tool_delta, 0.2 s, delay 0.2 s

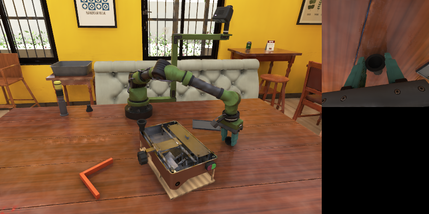R 320 504 743, 14 98 11, -61 0 80, 41. Camera 535, 0 42 91, 100 -1 0

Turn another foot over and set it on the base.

R521490449500519496492
